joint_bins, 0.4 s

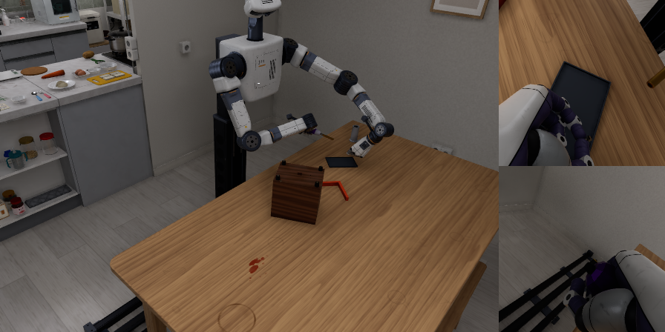R joints 23 -1 -66 90 64 -71 -43, 227 209 74, -29 13 -95, -35 91 23, 0, tips 35 64 103, 20 38 68, 6 36 68, -9 32 64, -22 30 62. L joints 66 26 -95 42 105 -96 -62, 491 281 66, -60 47 -65, 16 86 48, 0, tips 18 -40 106, 19 -53 107, 7 -45 63, -10 -43 56, -22 -42 51. Torso joints 762. Base. Camera 1310 -1392 1065, -57 63 -53, 73 69 2

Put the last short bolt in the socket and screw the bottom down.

128 127 128 127 128 128 128 0 128 128 128 128 128 128 128 128 128 128 128 128 128 128 128 125 132 136 116 136 128 168 0 128 128 128 128 128 128 128 128 128 128 128 128 128 128 128 128 128 128 128
